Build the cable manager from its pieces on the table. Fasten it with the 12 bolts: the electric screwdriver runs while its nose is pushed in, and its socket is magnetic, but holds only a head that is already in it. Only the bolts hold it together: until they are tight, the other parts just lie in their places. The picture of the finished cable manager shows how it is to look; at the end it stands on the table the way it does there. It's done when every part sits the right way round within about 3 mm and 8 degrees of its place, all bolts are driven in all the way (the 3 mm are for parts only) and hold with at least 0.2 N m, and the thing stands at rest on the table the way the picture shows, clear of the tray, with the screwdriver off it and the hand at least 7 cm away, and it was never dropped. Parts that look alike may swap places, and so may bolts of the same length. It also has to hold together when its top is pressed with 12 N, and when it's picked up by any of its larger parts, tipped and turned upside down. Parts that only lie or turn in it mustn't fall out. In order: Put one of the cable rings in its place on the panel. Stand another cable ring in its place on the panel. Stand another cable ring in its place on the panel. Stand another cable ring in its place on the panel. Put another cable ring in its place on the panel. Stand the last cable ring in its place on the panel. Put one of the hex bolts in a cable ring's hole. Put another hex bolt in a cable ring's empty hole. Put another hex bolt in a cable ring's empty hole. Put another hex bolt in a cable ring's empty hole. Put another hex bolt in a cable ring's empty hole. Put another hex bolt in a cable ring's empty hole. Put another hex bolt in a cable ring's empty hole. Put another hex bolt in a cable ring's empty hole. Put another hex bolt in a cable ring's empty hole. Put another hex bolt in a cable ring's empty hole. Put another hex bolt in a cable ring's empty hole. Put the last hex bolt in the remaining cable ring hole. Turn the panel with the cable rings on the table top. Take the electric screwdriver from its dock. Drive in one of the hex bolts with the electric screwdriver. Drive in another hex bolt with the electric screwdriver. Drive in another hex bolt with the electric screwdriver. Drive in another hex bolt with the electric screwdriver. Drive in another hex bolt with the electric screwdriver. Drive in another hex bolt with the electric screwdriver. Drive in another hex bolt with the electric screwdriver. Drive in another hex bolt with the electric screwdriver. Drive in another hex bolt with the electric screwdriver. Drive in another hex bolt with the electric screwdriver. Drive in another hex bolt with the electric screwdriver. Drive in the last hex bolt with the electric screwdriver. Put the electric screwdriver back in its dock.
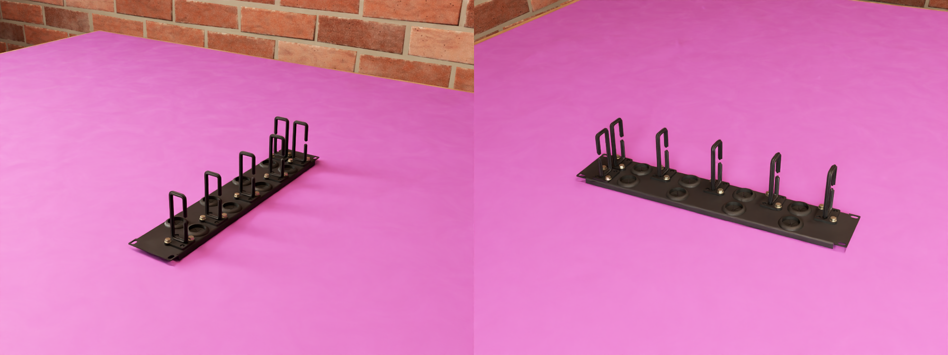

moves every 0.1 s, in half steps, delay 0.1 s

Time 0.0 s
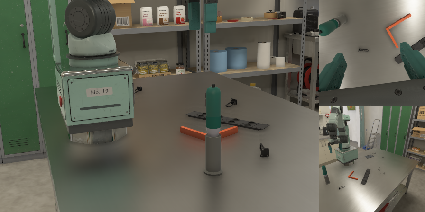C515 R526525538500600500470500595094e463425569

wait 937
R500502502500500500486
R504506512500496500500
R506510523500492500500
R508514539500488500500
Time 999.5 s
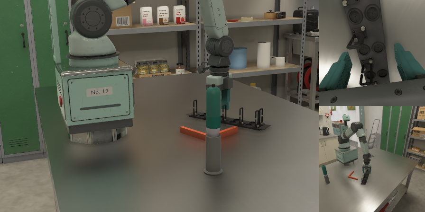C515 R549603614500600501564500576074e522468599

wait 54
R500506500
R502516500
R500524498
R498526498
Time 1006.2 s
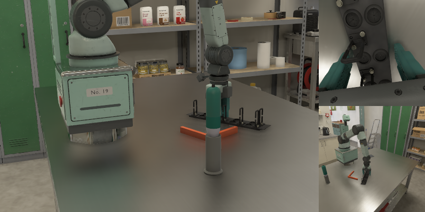C515 R548610613500600501564499576074e525474601

R500500500500500500460
R500500500500500500490
R500500500500500500490
R500500500500500500490
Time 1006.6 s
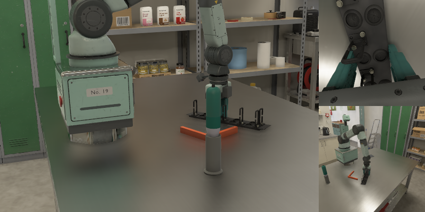C515 R548610613500600500564499577056e525474601

hold
hold
hold
hold
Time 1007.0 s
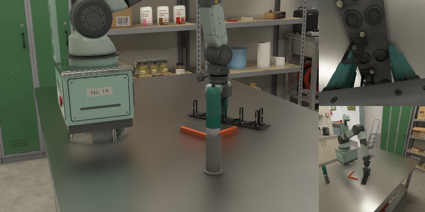C515 R548610613500600500564499577056e525474601

hold
hold
hold
hold
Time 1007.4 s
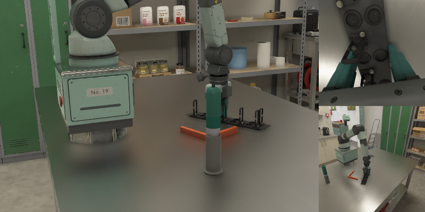C515 R548610613500600500564499576056e525474601

hold
hold
hold
hold
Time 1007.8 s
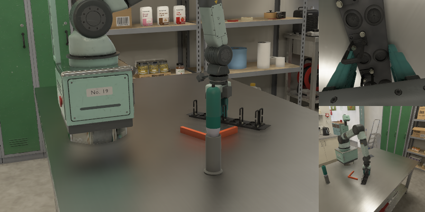C515 R548610613500600500564499576056e525474601

hold
hold
hold
hold
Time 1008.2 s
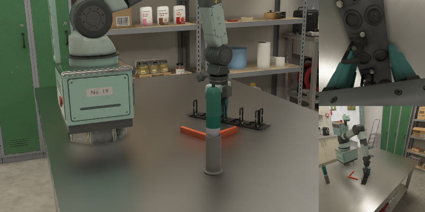C515 R548610613501600500564499576056e525474601

hold
hold
hold
hold
